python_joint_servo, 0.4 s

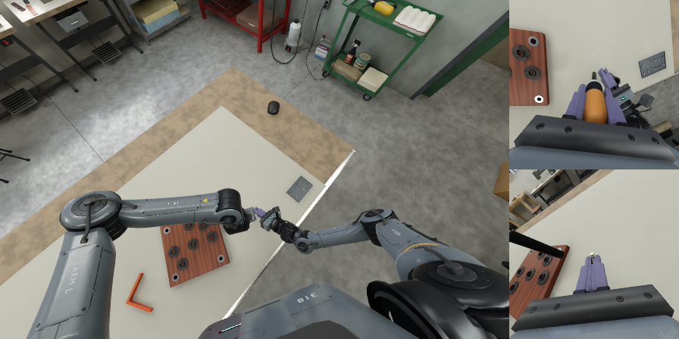R joints 15 33 -100 81 44 -11 -117, 325 -62 120, 71 50 -50, 40 -87 -29, 3. L joints 70 14 -109 113 -67 -37 2, 302 -6 283, 16 -14 -98, -4 -99 14, 31. Torso joints 676. Base. Camera 213 -17 1023, 35 -11 -93, -30 -95 0
right.servo_j([0.270, 0.568, -1.748, 1.415, 0.766, -0.192, -2.048])
right.gripper.move(0.003)
left.servo_j([1.226, 0.246, -1.911, 1.973, -1.163, -0.645, 0.042])
left.gripper.move(0.031)
torso.move(0.676)
base.move(0.000, 0.000, 0.000)

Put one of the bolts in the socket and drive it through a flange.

right.servo_j([0.265, 0.466, -1.827, 1.300, 0.904, -0.138, -2.356])
right.gripper.move(0.000)
left.servo_j([1.227, 0.246, -1.910, 1.975, -1.163, -0.646, 0.042])
left.gripper.move(0.000)
